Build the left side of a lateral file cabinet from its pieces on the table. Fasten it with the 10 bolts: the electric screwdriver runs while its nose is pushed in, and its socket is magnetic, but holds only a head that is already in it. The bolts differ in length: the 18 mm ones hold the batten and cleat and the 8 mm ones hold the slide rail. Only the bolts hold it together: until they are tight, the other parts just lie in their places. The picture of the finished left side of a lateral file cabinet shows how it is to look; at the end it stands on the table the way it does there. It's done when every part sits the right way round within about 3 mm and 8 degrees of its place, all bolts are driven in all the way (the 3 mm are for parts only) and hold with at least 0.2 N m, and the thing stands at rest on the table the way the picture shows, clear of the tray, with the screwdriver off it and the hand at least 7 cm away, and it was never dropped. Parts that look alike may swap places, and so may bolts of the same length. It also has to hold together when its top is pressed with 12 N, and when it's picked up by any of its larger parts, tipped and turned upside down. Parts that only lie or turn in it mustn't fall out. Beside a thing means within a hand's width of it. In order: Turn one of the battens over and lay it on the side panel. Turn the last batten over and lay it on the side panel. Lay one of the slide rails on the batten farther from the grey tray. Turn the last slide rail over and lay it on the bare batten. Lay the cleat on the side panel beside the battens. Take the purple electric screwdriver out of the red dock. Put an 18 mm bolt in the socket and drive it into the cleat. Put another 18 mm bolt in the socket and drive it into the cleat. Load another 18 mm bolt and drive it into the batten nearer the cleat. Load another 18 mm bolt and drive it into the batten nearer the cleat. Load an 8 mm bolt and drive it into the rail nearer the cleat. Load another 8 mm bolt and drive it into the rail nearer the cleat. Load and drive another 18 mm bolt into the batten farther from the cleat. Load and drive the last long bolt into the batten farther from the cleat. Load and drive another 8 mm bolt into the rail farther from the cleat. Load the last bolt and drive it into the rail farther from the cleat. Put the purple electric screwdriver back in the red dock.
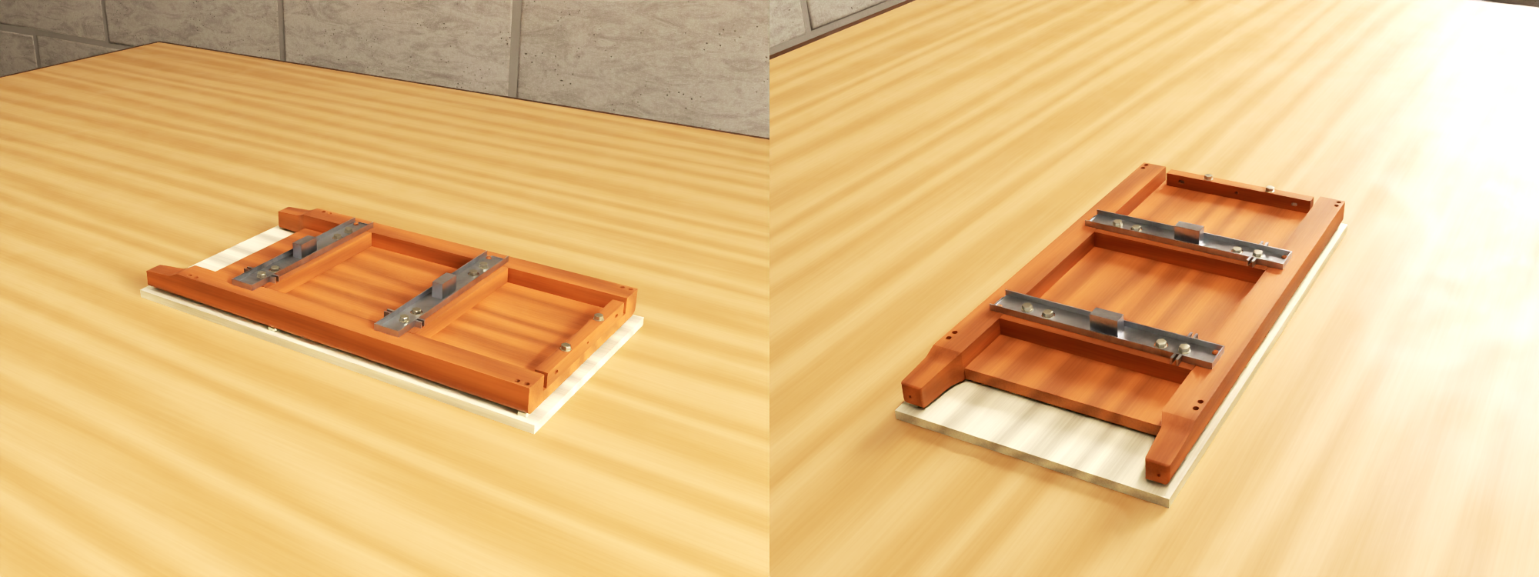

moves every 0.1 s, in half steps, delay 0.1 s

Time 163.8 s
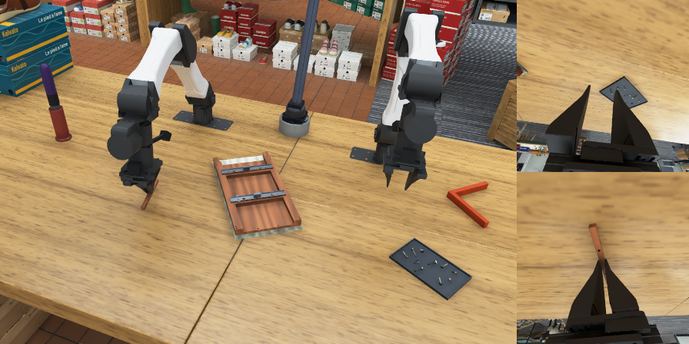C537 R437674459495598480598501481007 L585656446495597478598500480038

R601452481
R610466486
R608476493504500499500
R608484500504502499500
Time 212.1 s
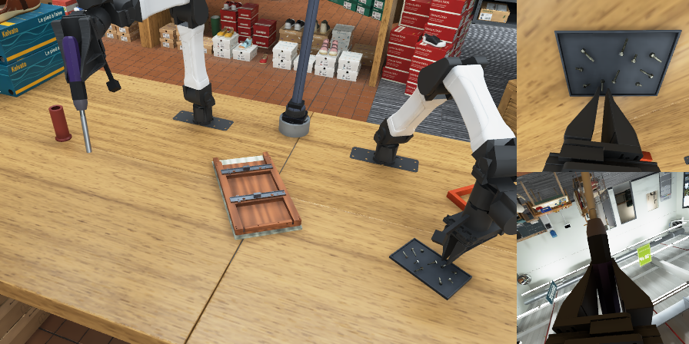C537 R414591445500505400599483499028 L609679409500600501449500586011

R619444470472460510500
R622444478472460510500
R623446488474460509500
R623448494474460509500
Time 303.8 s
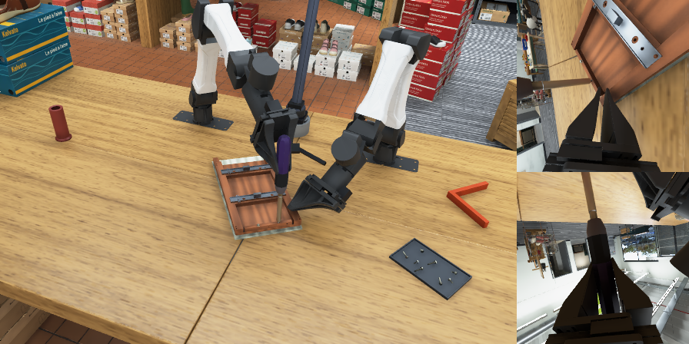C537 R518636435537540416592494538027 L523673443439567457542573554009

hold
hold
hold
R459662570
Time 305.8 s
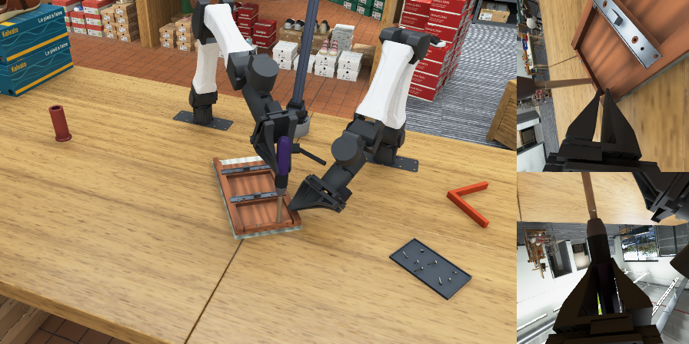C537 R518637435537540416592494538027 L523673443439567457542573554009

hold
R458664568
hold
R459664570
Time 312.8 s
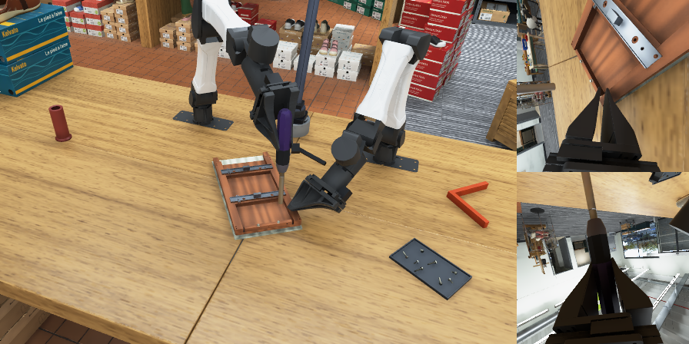C537 R518619434537536415592493537027 L523673443439567457542573554009

hold
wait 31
R497438480479498488500 L530556530519498481500
R481424471474494482500 L517536519510498488500
R464408464467488474500 L510504509506502492500
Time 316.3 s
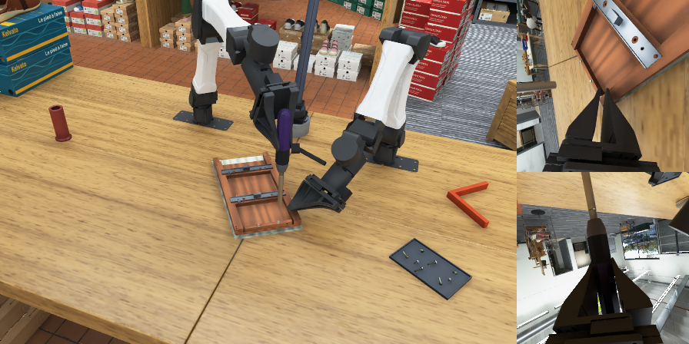C537 R517619434538536415592493538027 L523673443439567457541573555009

R443390465461482467500 L508462497499502492500
R444372480454474466500 L513444478491512480500
R468356505448464468500 L534452445478528461500
R497350533444456475500 L554482430472542446500
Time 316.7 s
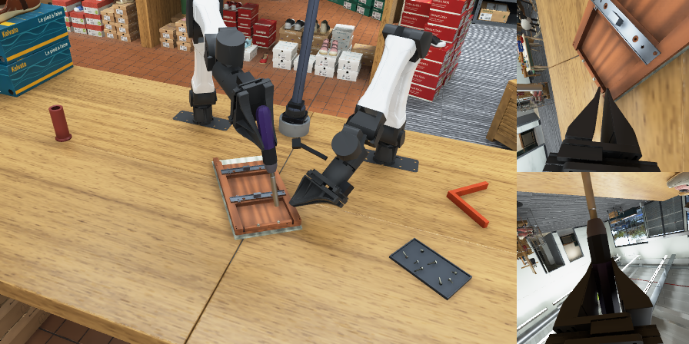C537 R507613428552520417585483549027 L525668443442570458548571552009

R513356553445452482500 L568512429474550439500
R527372571448450487500 L580530438480554439500
R539394584452448492500 L589530440487558439500
R548412591456448495500 L596524442492562441500
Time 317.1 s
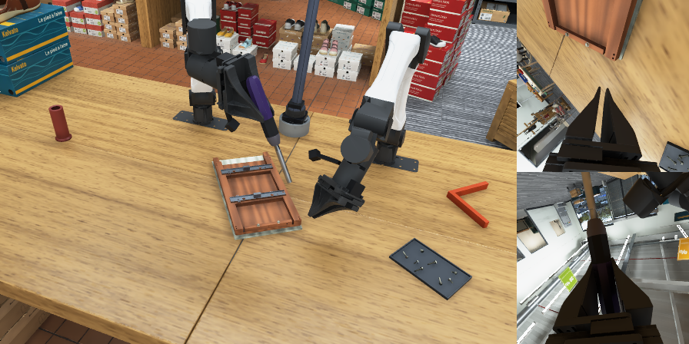C537 R509599435576496435564487576027 L537668429458582461584551518009

R551428594459452498500 L598518446496564446500
R544440588464458500500 L603516450501568449500
R534450577468466501500 L609510455505570454500
R523460560475476501500 L612506456510574456500
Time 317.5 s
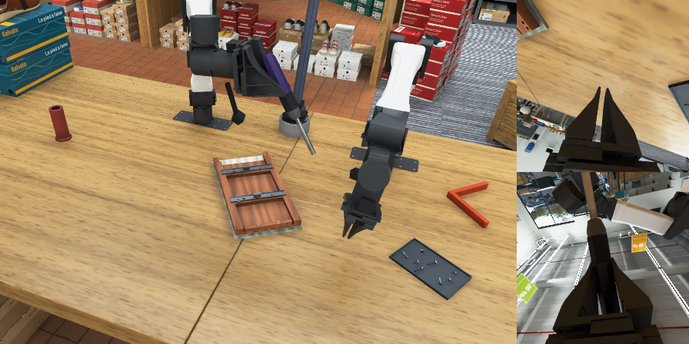C537 R519593451593487465535499594027 L556672418477593472595516474009

R517472541483486500500 L613504460514574461500
R513480523489492500500 L609502465518574468500
R509486514493494498500 L605500473522574473500
R505488507495496498500 L588506479520564480500
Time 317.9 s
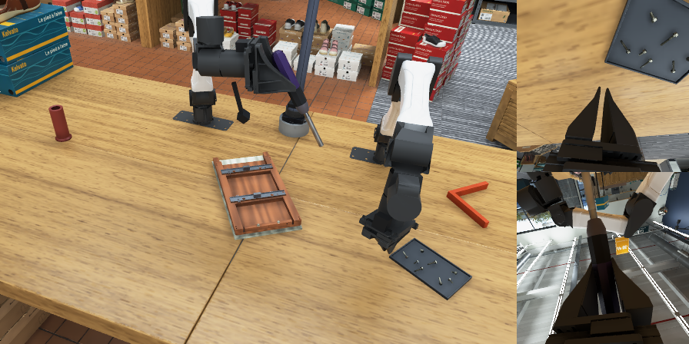C537 R523596458597489478522500597027 L577672410492599487571497430009

R505494502496498499500 L569516484516550486500
R504494501494500500500 L543526491512530492500
L521532494
L508528497502504499500
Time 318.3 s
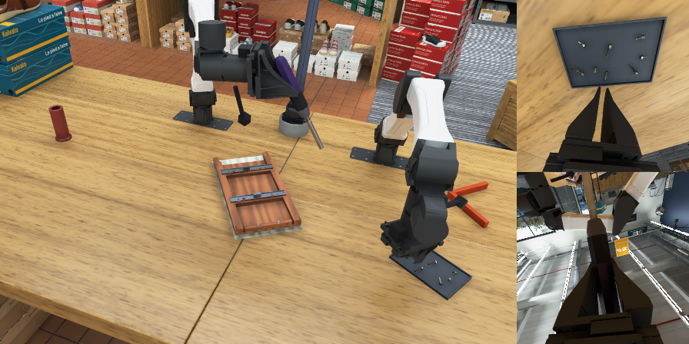C537 R524599458598492480520496598027 L591674406501600500542500409009

hold
hold
L504506501
hold
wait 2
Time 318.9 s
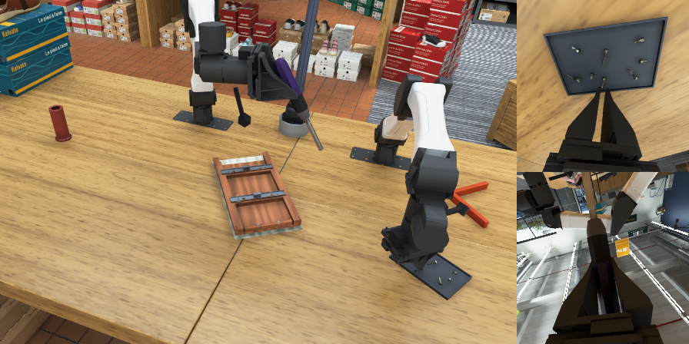C537 R524600458598492480520495598027 L592677406501600500541500409009

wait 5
L504508501
L505512502
L506516504
L505516502
L504512501
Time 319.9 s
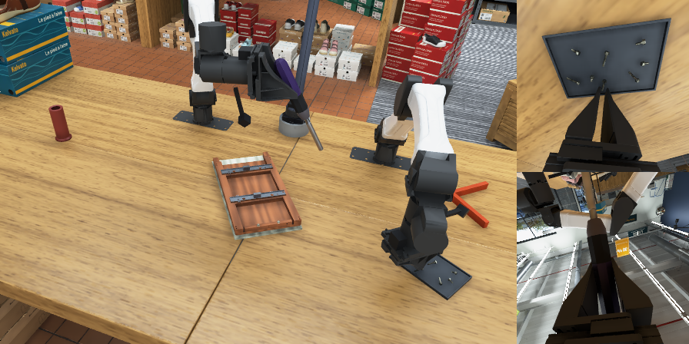C537 R524600458598492480520495598027 L592679406501600501541501409009

L502508499
L503510501
L504510501
L502510499
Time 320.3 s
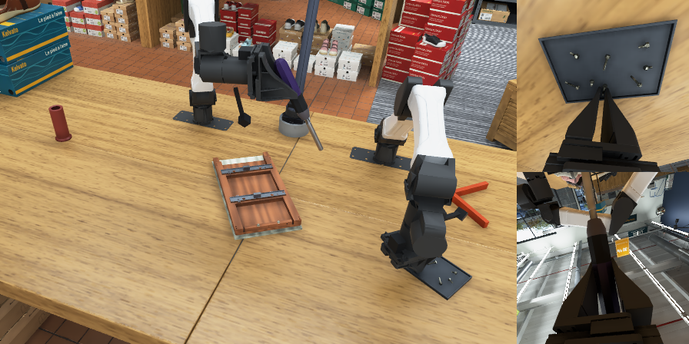C537 R524600458598492480520495598027 L592681407501600501541501409009

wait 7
L502510499499500498491
hold
L504508501500500500500
L504508501
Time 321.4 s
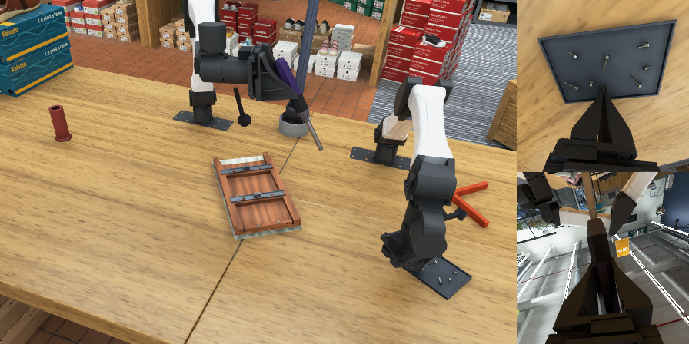C537 R524600458598492480520495598027 L592682406501600501541500409002

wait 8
L503492501
L500468500500500500500
L485454512501482508500
L465454532501454521500
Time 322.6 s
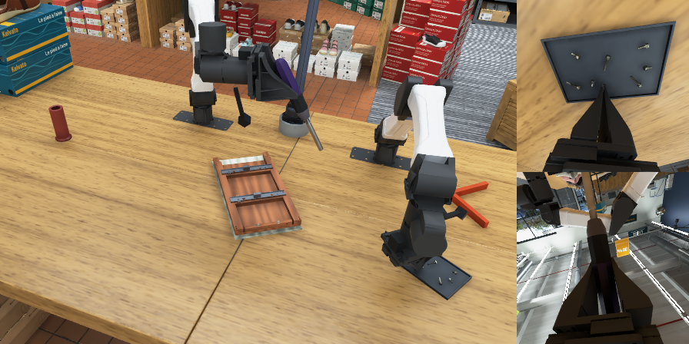C537 R524600458598492480520495598027 L592680407501600502540501409001

L442464552504434530500
R501472502 L430470561510424533500
L429472564517424534500
L429474564520426533500
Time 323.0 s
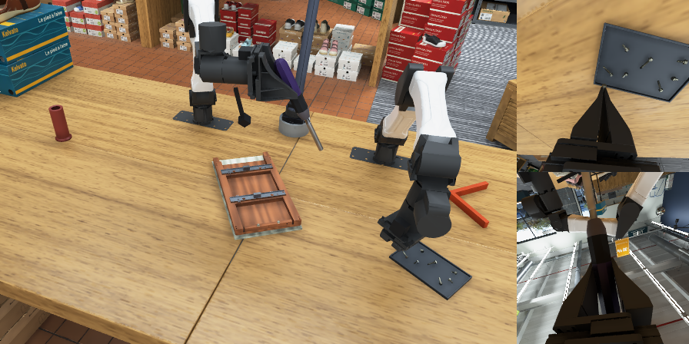C537 R524600459598492480520495598027 L582673416483598503572514432001

L426468565525426534500
L430460559529426534500
L428456555536432534500
L430458555539434533500
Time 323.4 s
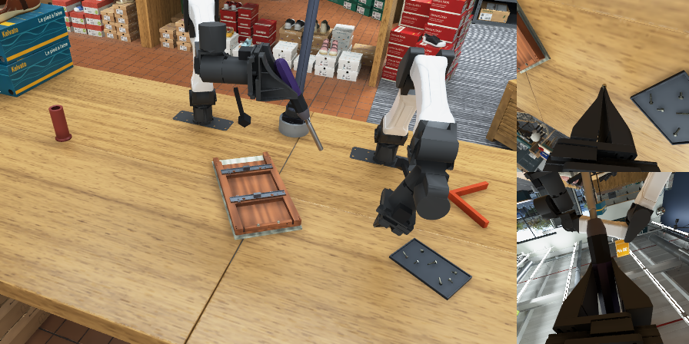C537 R524600458598492480520495598027 L568667429459591504589541480001

L436462553545436531500
L445466549551438531500
L450468543557444528500
L455468540561446527500
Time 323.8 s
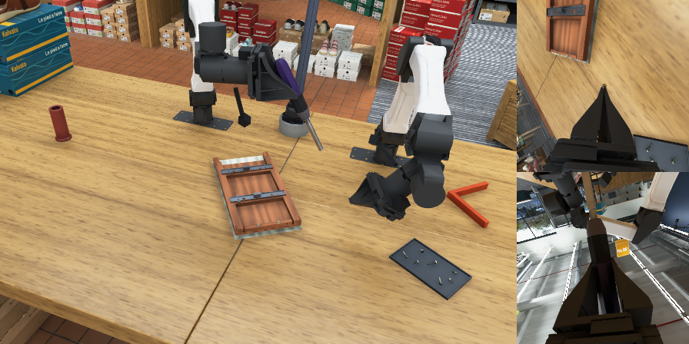C537 R524600458598492480520495598027 L556660439438578508575557533001

L462466535563450526500
L467466533566452525500
L473466531568456523500
L477468530569458522500
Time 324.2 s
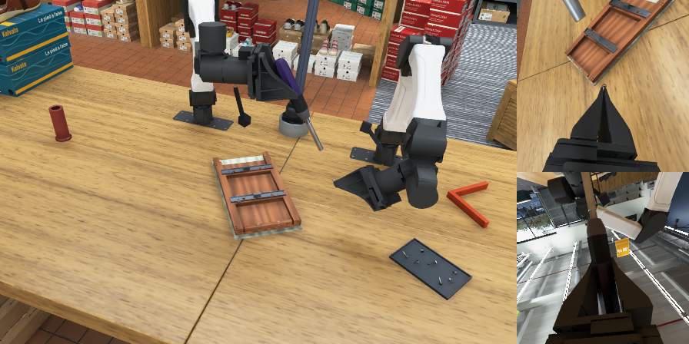C537 R524600458598492480520495598027 L548654447422560514546541579001

L483470525565464521500
L490474519557470518500
L490472514543480512500
L487466511526488508500
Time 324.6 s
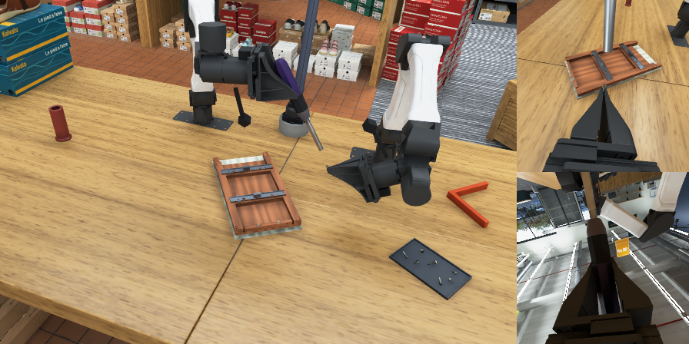C537 R524600458598492480520495598027 L544649452411542517520504598001

L484464508513494506500
L482466504503498503500
L488476502
L494486502
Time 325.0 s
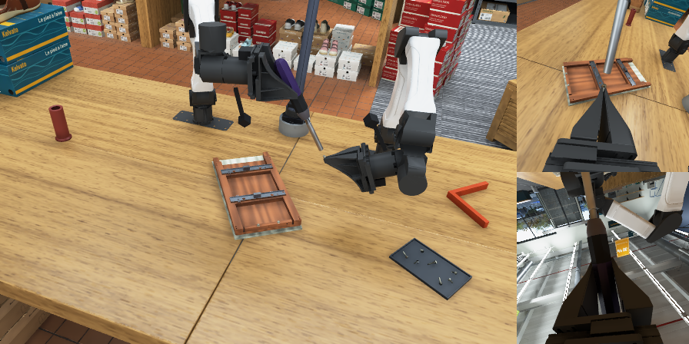C537 R524600458598492480520495598027 L541643453409537516515493599001

hold
hold
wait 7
L495488498
L492484496
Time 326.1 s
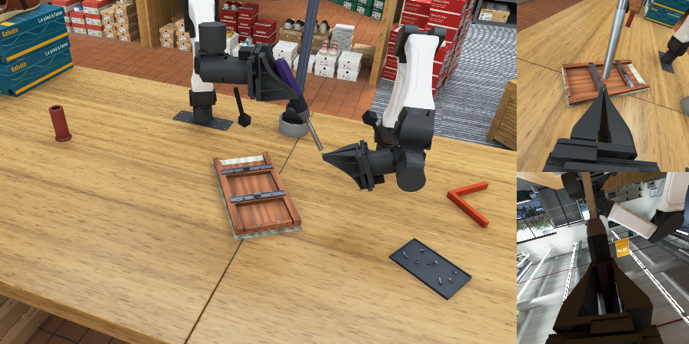C537 R524600458598492480520495598027 L541642454409537517515492599001

L495484498
L499486498
L500486500
L499488503
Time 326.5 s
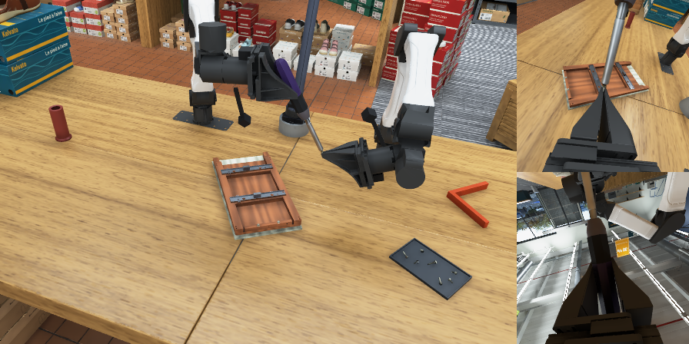C537 R524600458598492480520495598027 L540640453409537517515493599001

L498490501
L494492500
L494490500
L494490500
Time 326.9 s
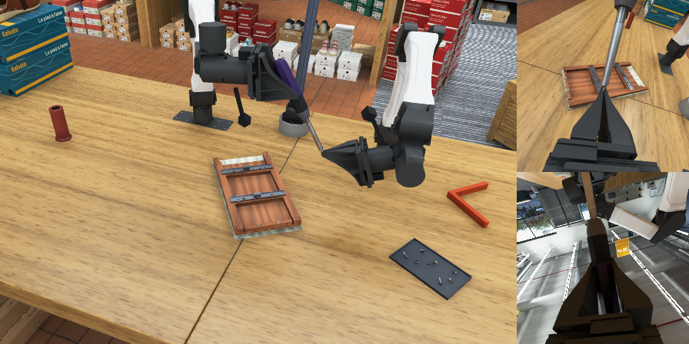C537 R524600458598492480520495598027 L540639453409537517515492599001

L492488501
R501472504488500496500 L491488503
R503478503490500497500 L492488503495502498500
R508486504493498498500 L495490504493502492500
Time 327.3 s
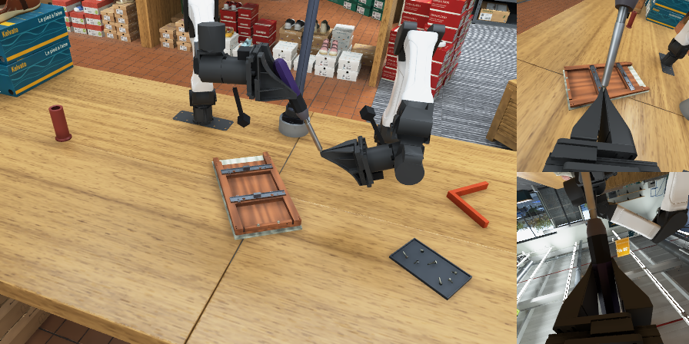C537 R524600458597492479520495598027 L539639453409538516514492599001

R510488505493498498500 L497488503493502487500
R510488505493498498500 L496484501493502486500
L496482501493502486500
R508482506 L496482501493502487500
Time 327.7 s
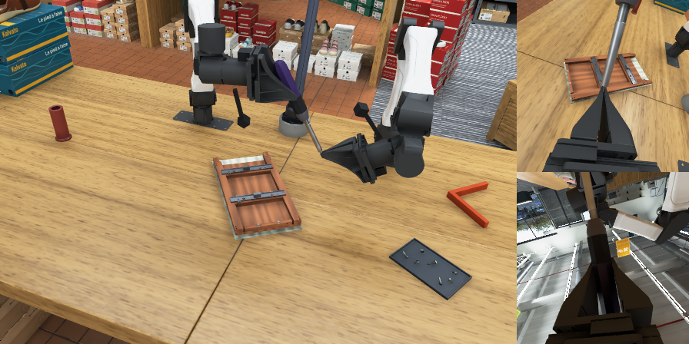C537 R524601458598492480520494598027 L539640453415550515513493599001

L496484501495502493500
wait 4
R508482506
hold
hold
R508482506493500498500
R510484505497506497500 L494478502496502506500
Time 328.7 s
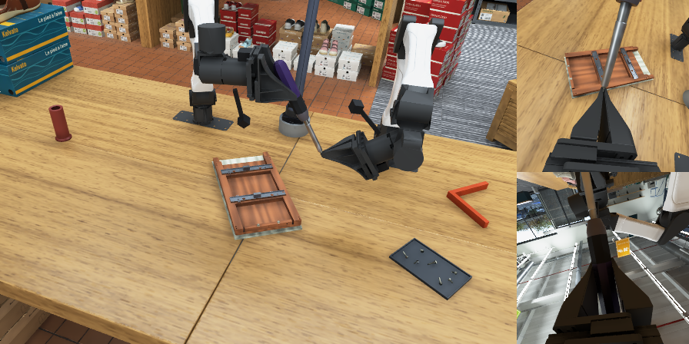C537 R524601458598492480520494598027 L540640453418556514513494599001

R512486504502514495500 L494474502496502508500
R511484507509524495500
R510484505513532493500
R508482506514534493500 L492474503494504508500
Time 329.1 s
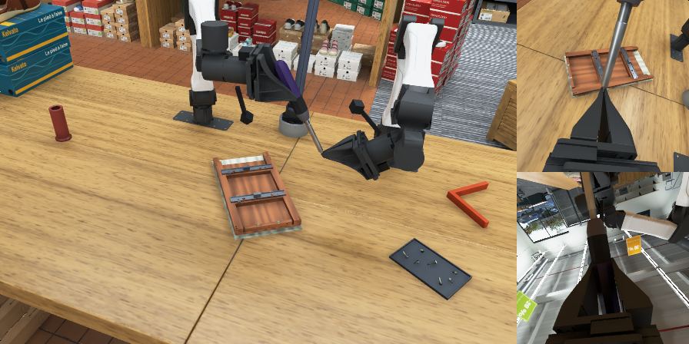C537 R524600458594492467532487594027 L540640453418556514513493599001

R508480506514534493500
R508480506516532492500
R508480506516532490500
R511478507516532490500
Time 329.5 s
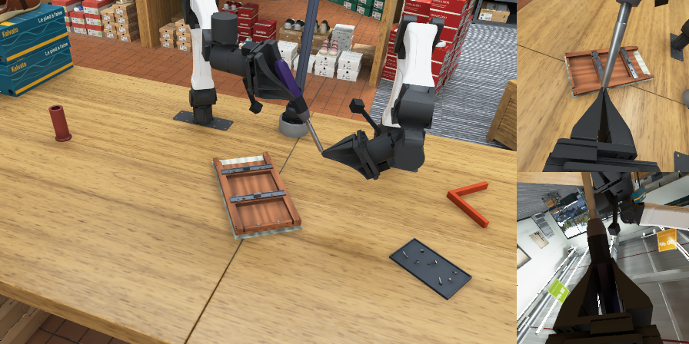C537 R524600457582496444553473580027 L540639453419556514513494599001

R511476507516532490500
R509474507515532488500
R509474507515532488500
R509472507513528489500
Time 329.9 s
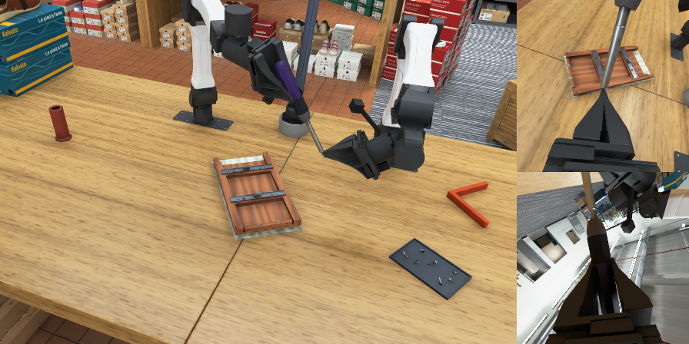C537 R524600457565503424570460559027 L540639453419557514513494599000

R509470507509524490500
R509470507503512490500
R509466507 L492476501
R502448506488500490500 L494484500498502505500
